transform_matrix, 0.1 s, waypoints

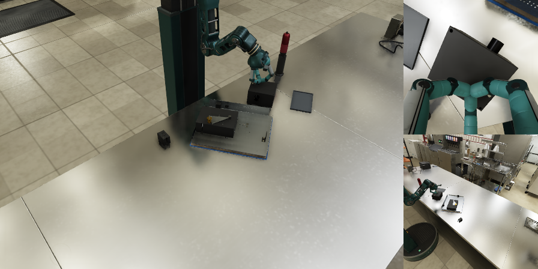R 423 17 88, 17 10 -98, -85 -49 -20, 0, tips 0 -8 136, 6 4 135, -7 4 135. Base. Camera 1154 -1002 932, -54 48 -69, 67 74 0
matrix: 0.496 -0.851 0.172 0.423 -0.868 -0.486 0.101 0.017 -0.002 -0.199 -0.980 0.088; gripper: 0.000; thumb: 0.000 -0.008 0.136; index: 0.006 0.004 0.135; middle: -0.007 0.004 0.135
base: 0.000 0.000 0.000

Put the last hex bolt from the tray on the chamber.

matrix: 0.496 -0.868 0.006 0.454 -0.868 -0.496 0.005 0.024 -0.001 -0.008 -1.000 0.086; thumb: 0.000 -0.006 0.135; index: 0.003 0.002 0.134; middle: -0.002 0.002 0.131
base: 0.000 0.000 0.001
